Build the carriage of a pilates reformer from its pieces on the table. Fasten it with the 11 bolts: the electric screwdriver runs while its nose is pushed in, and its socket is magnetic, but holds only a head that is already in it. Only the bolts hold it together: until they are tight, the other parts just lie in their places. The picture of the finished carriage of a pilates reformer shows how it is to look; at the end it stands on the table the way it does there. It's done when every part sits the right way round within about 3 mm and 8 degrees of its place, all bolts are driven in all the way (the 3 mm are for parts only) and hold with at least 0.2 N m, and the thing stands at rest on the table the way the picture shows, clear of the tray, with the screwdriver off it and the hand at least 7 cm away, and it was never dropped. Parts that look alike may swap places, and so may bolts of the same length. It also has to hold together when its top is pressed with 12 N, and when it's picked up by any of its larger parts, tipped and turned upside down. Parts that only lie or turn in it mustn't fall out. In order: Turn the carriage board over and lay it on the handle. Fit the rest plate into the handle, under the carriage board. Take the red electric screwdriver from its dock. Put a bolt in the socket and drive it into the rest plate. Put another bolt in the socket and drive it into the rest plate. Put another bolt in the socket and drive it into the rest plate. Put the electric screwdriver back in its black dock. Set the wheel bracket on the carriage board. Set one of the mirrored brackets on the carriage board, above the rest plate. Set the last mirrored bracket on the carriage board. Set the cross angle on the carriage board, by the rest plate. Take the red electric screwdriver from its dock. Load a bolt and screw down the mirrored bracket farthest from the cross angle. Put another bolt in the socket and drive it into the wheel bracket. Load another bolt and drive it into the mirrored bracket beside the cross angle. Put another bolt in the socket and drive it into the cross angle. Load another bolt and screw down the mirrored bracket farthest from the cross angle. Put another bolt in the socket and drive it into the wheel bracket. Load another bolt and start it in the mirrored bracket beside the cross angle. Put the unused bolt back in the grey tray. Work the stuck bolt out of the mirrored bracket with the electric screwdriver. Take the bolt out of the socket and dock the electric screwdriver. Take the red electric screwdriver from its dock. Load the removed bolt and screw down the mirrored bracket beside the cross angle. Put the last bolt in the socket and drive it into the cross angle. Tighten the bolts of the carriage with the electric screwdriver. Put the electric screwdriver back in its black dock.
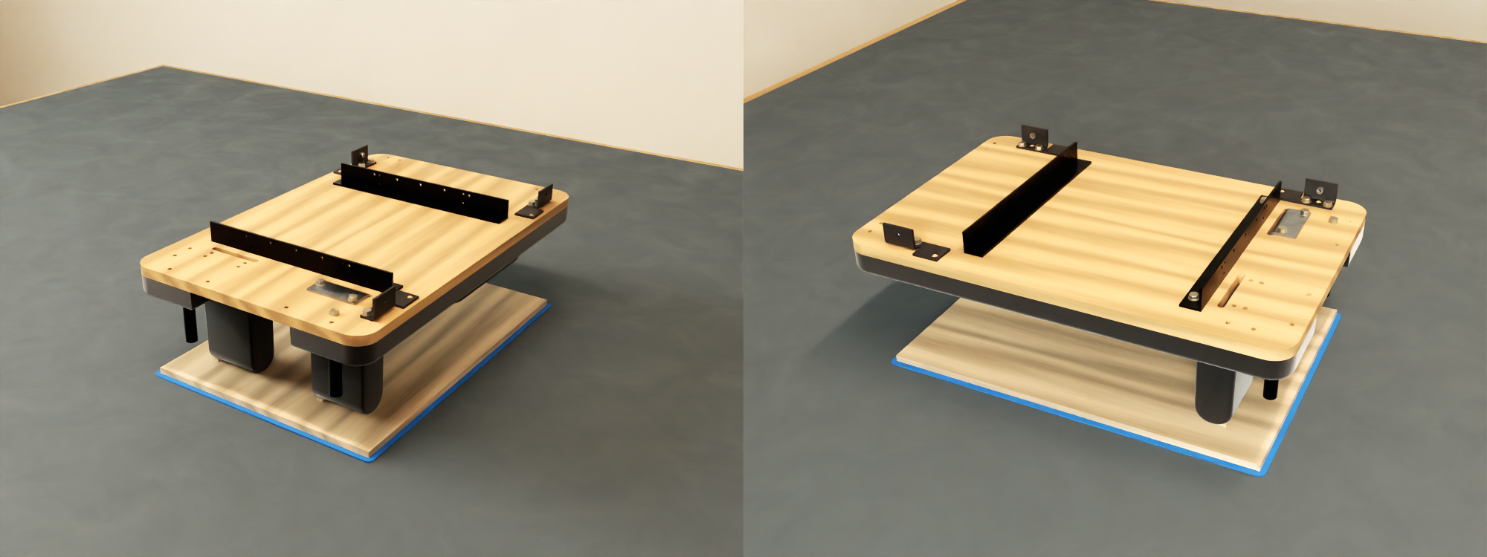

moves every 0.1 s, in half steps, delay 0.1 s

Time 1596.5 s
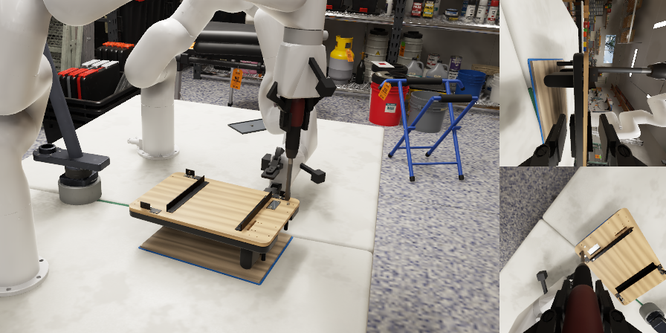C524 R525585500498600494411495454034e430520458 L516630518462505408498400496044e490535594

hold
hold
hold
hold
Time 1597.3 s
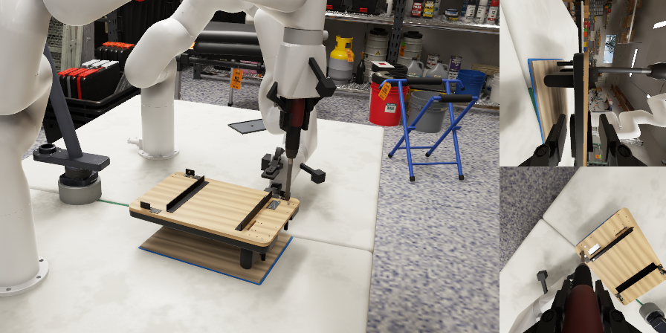C524 R525585499498600494411495454034e430520458 L516630518462505408498400496044e490535594

hold
hold
hold
hold
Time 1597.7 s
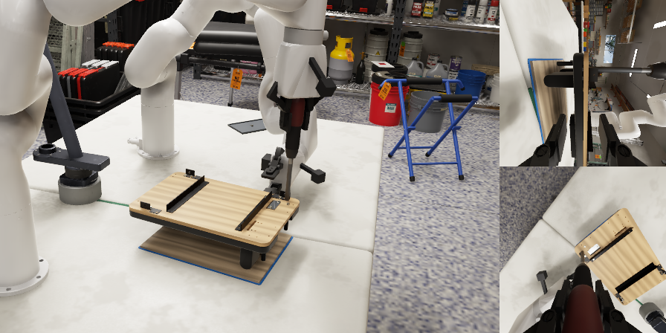C524 R525585499498600494411495454034e430520459 L516630518462505408498400496044e490535594

hold
hold
hold
hold
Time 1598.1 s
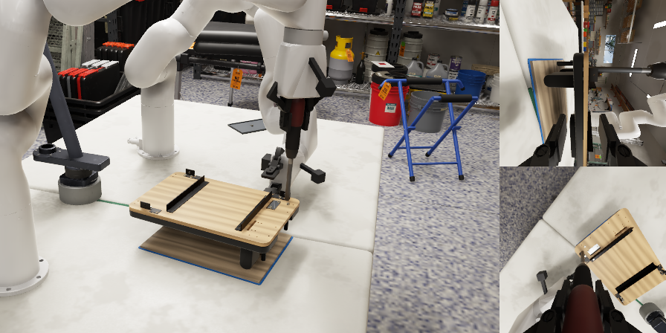C524 R525586499498600494411495454034e430520459 L516630518462505408498400496044e490535594

hold
hold
hold
R501502498
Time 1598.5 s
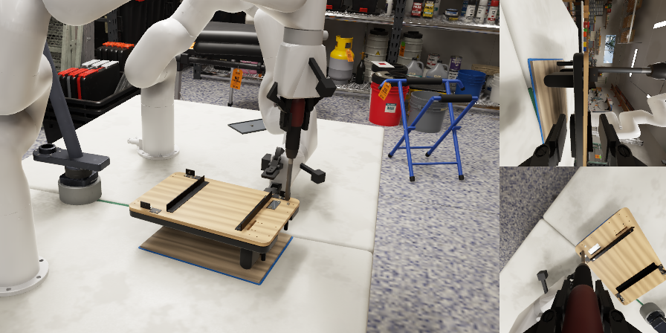C524 R525585499498600494411496454033e430520458 L516630518462505408498400496044e490535594

R500502500
hold
hold
L499500497
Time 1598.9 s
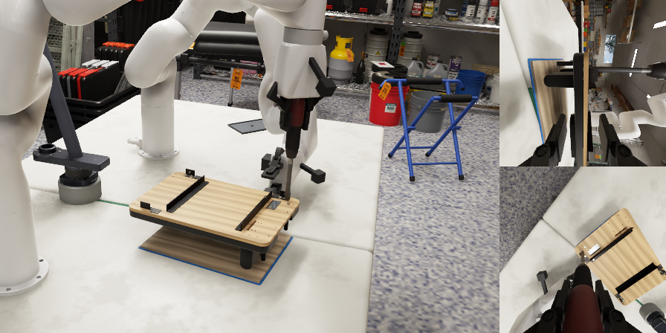C524 R525586499498600494411496454033e430520458 L516630518462505408498400496044e490535594

L496502491
L489502482
L484504472
L480504466
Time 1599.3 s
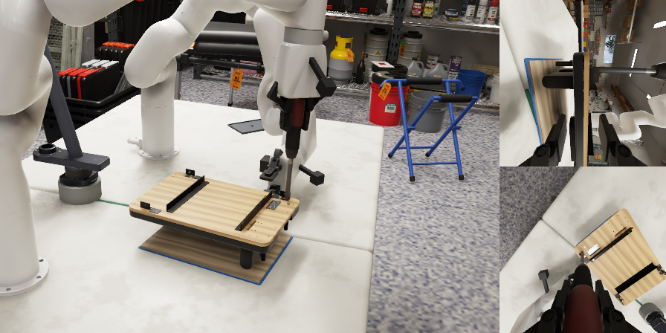C524 R525586500498600494411495454033e430520459 L515631515462505408498400496044e490536593

L478504462
L480502466
L485502471
L485500473
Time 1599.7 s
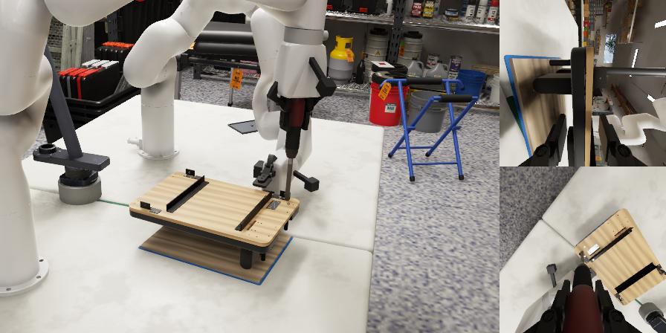C524 R525586500498600493411495454033e430520459 L511631507462505408499400496044e489536590

L488500477
L493500480
L494500483
L494500487
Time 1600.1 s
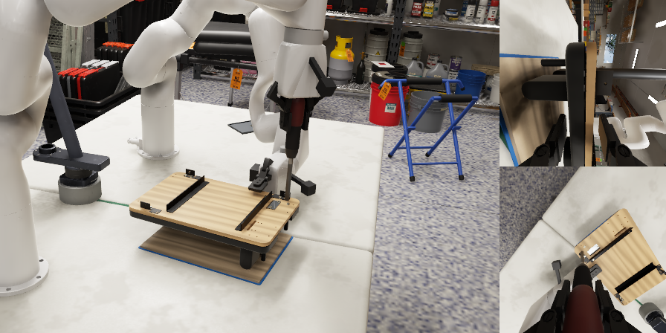C524 R525585499498600494411495454033e430520458 L509631503462505408498400496044e488536589

hold
hold
L500500500500500500460
L502500501500500500460
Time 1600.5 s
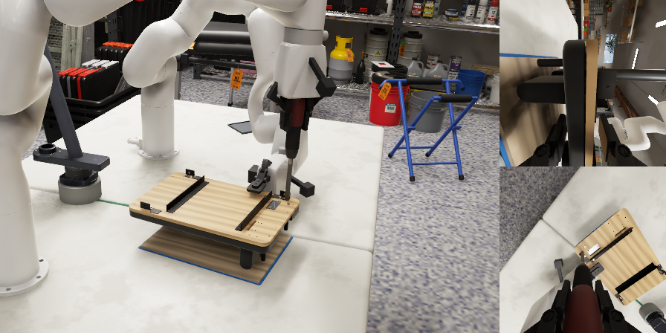C524 R525585499498600494411495454033e430520459 L508632502462505408499400496044e488536589

L502500501500500500460
L502500501500500500464
hold
hold
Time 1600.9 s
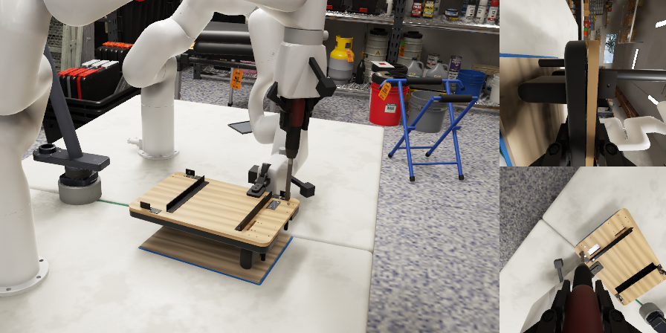C524 R525585499498600494411495454033e430520459 L508632502462504408499400496025e489536589

hold
hold
hold
hold
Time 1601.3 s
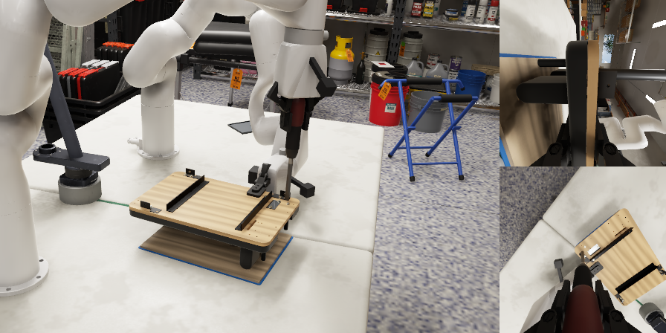C524 R525586499498600494411496454033e430520459 L508632502462502408500400498023e489537589

hold
hold
hold
hold
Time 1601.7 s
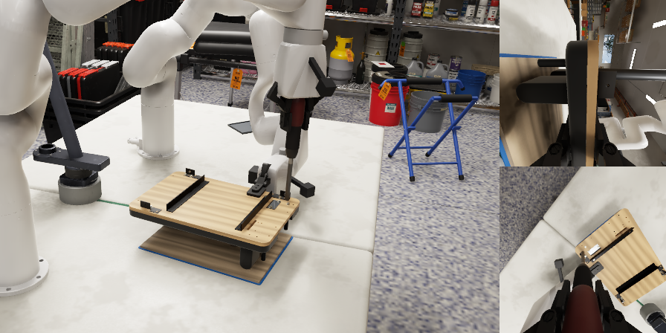C524 R525585499498600494411496454033e430520459 L508632502462503408499400498023e489537589

hold
hold
hold
hold
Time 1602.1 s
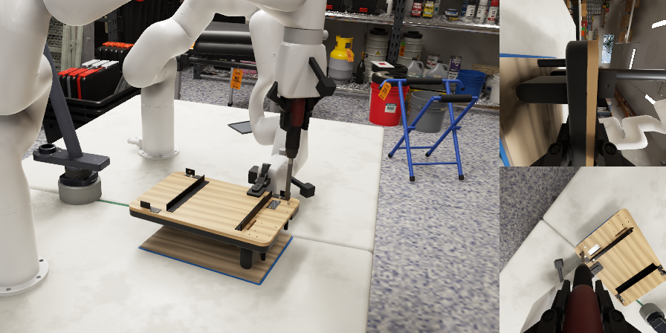C524 R525585499498600494411495454033e430520459 L508632502462502408500400498023e489537589

hold
hold
hold
hold
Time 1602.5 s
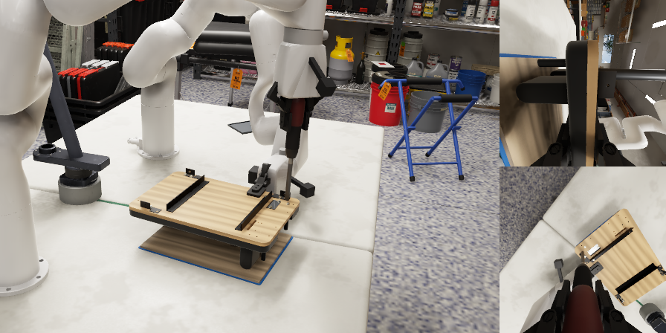C524 R525585499499600494411496454033e430520458 L508632502462502408499400498023e489537589

hold
hold
hold
hold
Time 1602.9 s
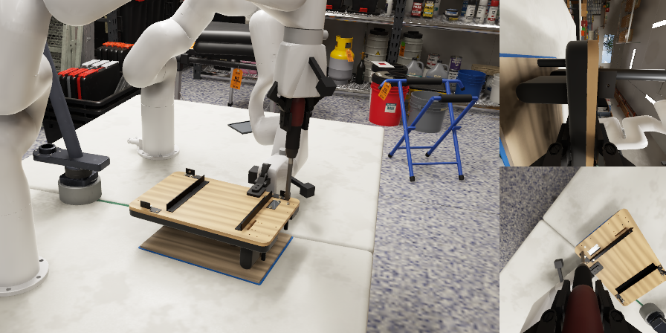C524 R525585499498600493411495454033e430520459 L508632502462503408499400497023e489537589

hold
hold
hold
hold
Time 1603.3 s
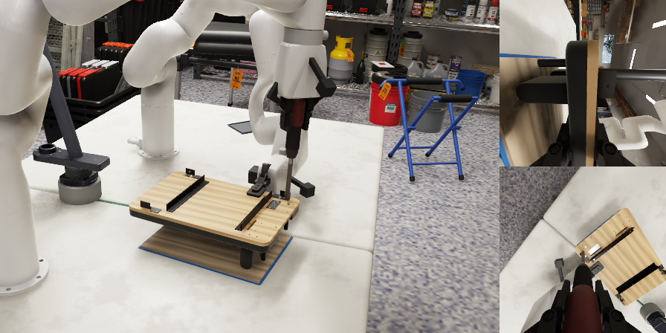C524 R525585499498600494411496454033e430520458 L508632502462502408500400498023e489537589

hold
hold
hold
hold
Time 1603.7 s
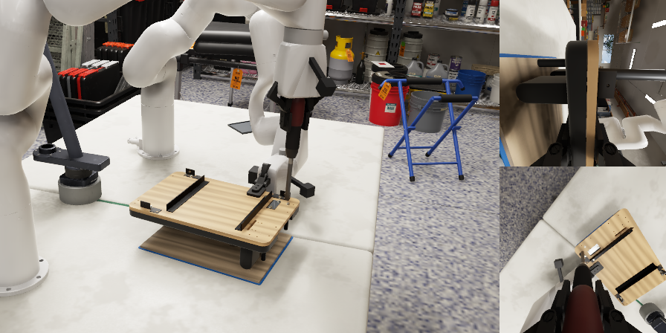C524 R525586500498600494411496454033e430520458 L508632502462502408500400498023e489537589

hold
hold
R500504500
R500502500
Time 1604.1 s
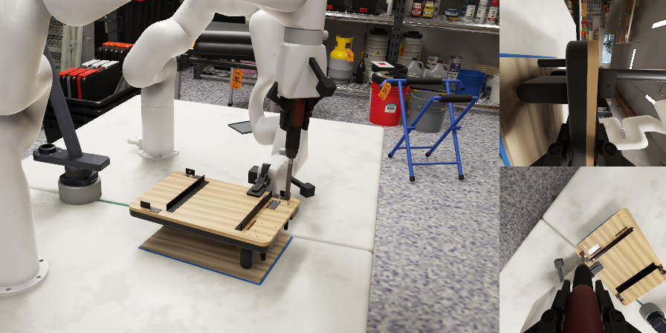C524 R525586500498600494411496454033e430520458 L508632502462503408499400497023e489537589

hold
R500504500
R500502500
R500504500
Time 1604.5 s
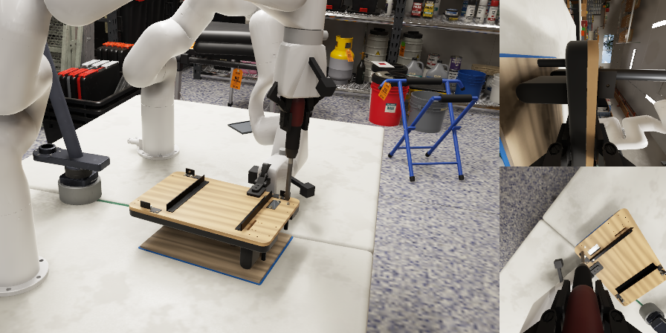C524 R525585500498600494411496454033e430520459 L508632502462502408500400498023e489537589

R500502500
hold
hold
R500506500
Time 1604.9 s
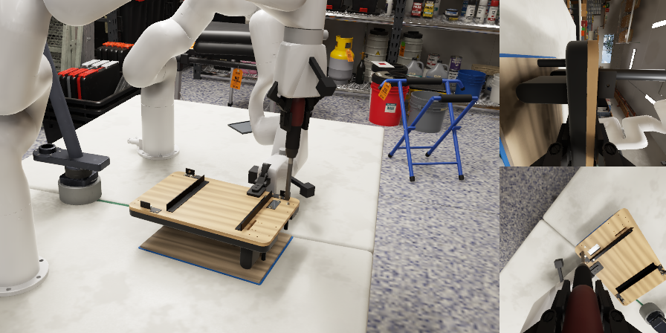C524 R525586500498600494411496454033e430520459 L508632502462502408500400498023e489537589

R500502500
hold
hold
hold
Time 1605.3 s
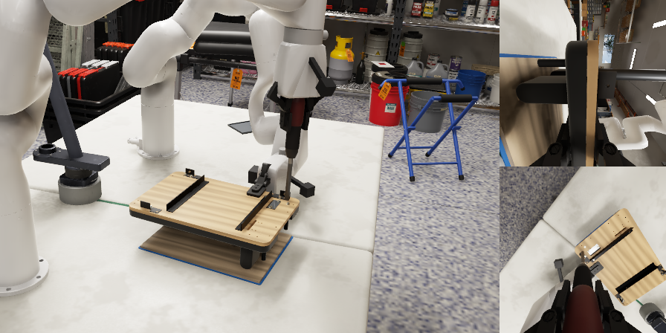C524 R525585499498600494411495454033e430520459 L508632502462503408500400497023e489537589

hold
hold
hold
hold
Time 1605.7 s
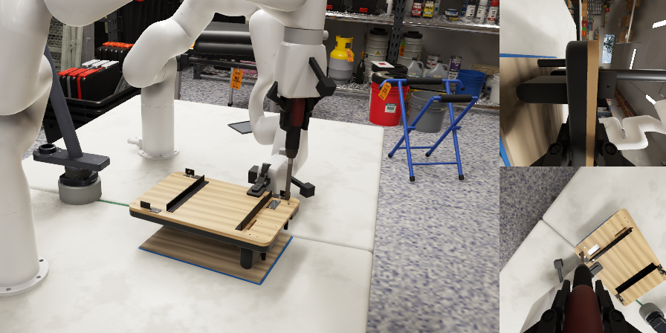C524 R525586500499600494411496454033e430520459 L508632502462502408500400498023e489537589

hold
hold
hold
hold
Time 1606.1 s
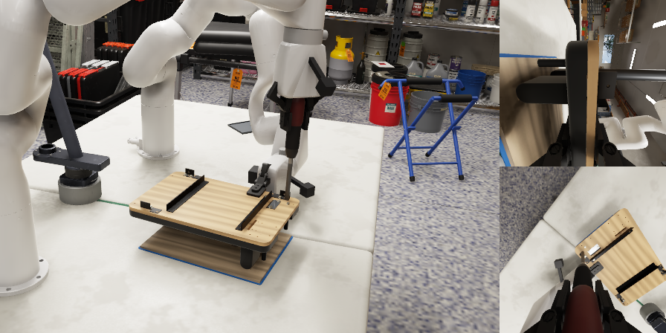C524 R525585500498600494411496454033e430520459 L508632502462503408499400497023e489537589

hold
R501502498
hold
hold
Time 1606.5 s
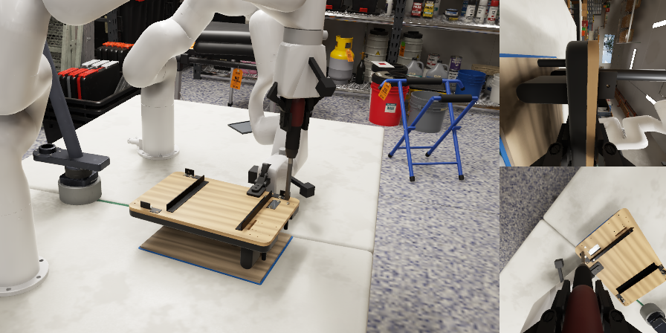C524 R525585500498600494411496454033e430520459 L508632502462503408499400497023e489537589

R500504500
R500502500
hold
hold
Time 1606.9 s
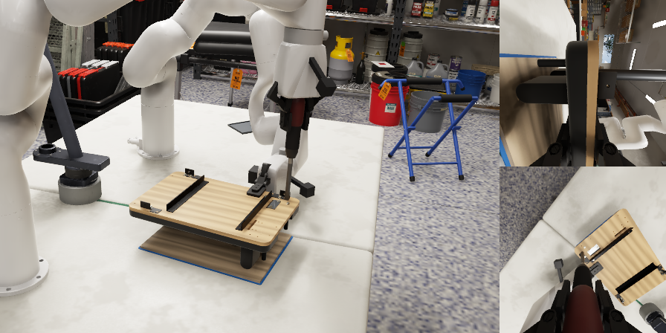C524 R525585500498600494411495454033e430520459 L508632502462503408500400497023e489537589

hold
hold
hold
R501504498
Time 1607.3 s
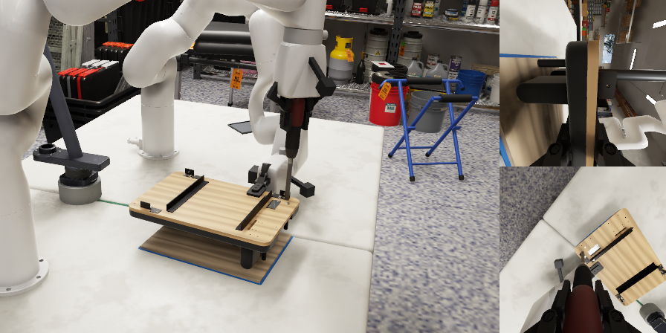C524 R525585500498600494411495454033e430520459 L508632502462503408500400497023e489537589

R500502500
R500502500
hold
hold
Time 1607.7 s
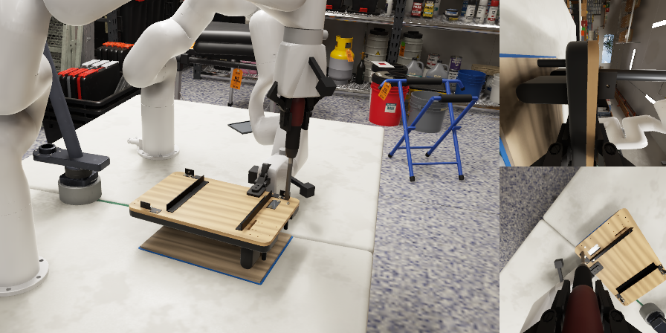C524 R525585500498600493411496454033e430520459 L508632503462502408500400498023e489537589

hold
hold
hold
hold
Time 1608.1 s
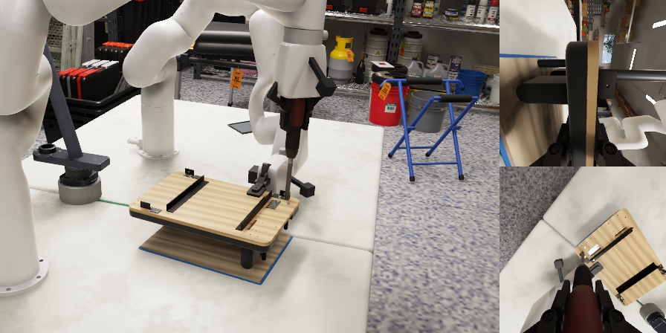C524 R525585499498600494411495454033e430520459 L508632502462503408499400497024e489537589

hold
hold
hold
hold
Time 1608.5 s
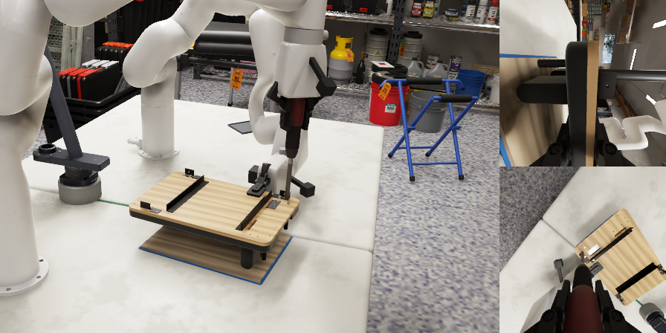C524 R525585500498600494411496454033e430520459 L508632503462502408500400498023e489537589

hold
hold
hold
hold
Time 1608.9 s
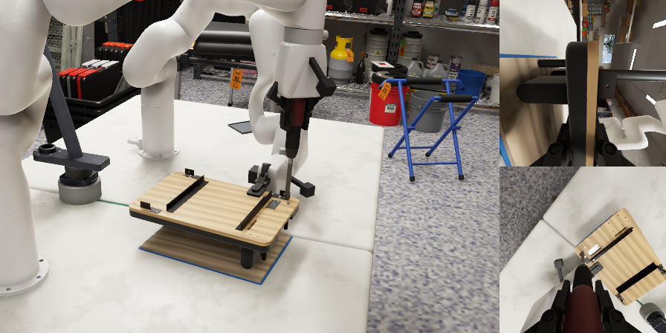C524 R525585500498600494411496454033e430520459 L508632503462503408499400497023e489537589

hold
hold
hold
hold
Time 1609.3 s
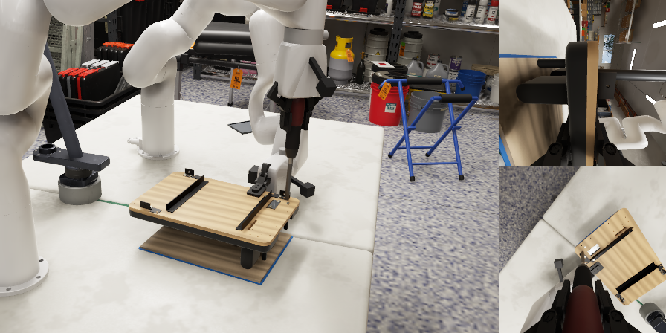C524 R525585500498600494411495454033e430520459 L508632503462502408500400498023e489537589

hold
hold
hold
hold
